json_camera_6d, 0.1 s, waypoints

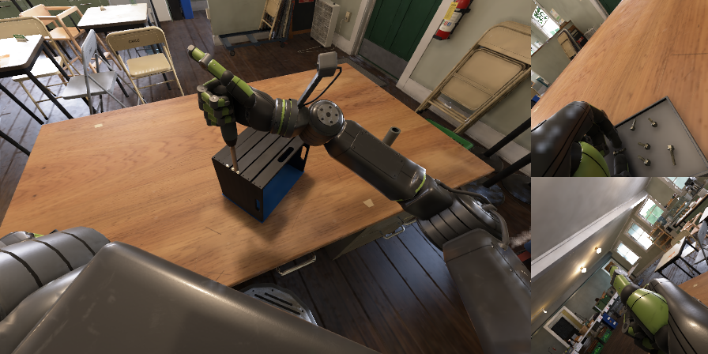R -117 -102 295, -81 40 -42, -56 -75 35, 0, tips 64 95 80, 22 34 62, 5 32 58, -11 29 54, -28 42 70. L -638 225 588, 7 46 88, -44 81 -39, 1, tips 18 -35 106, 19 -59 108, 6 -44 74, -10 -40 66, -21 -39 60. Base. Camera 608, 0 -59 -80
{"right": {"position": [-0.117, -0.102, 0.295], "rotation": [0.177, -0.516, -0.838, -0.556, -0.755, 0.347], "gripper": 0.000, "thumb": [0.064, 0.095, 0.080], "index": [0.022, 0.034, 0.062], "middle": [0.005, 0.032, 0.058], "ring": [-0.011, 0.029, 0.054], "little": [-0.028, 0.042, 0.070]}, "left": {"position": [-0.638, 0.225, 0.588], "rotation": [0.896, 0.358, -0.262, -0.438, 0.810, -0.391], "gripper": 0.001, "thumb": [0.018, -0.035, 0.106], "index": [0.019, -0.059, 0.108], "middle": [0.006, -0.044, 0.074], "ring": [-0.010, -0.040, 0.066], "little": [-0.021, -0.039, 0.060]}, "base": [0.000, 0.000, 0.000]}

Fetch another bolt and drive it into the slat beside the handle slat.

{"right": {"position": [-0.113, -0.078, 0.277], "rotation": [0.168, -0.511, -0.843, -0.557, -0.755, 0.346], "gripper": 0.000, "thumb": [0.064, 0.095, 0.080], "index": [0.022, 0.036, 0.063], "middle": [0.005, 0.035, 0.056], "ring": [-0.012, 0.032, 0.051], "little": [-0.028, 0.042, 0.069]}, "left": {"position": [-0.639, 0.225, 0.588], "rotation": [0.897, 0.356, -0.262, -0.436, 0.811, -0.391], "gripper": 0.000, "thumb": [0.018, -0.039, 0.106], "index": [0.019, -0.053, 0.108], "middle": [0.006, -0.043, 0.074], "ring": [-0.009, -0.041, 0.067], "little": [-0.021, -0.039, 0.060]}, "base": [0.000, 0.000, -0.001]}
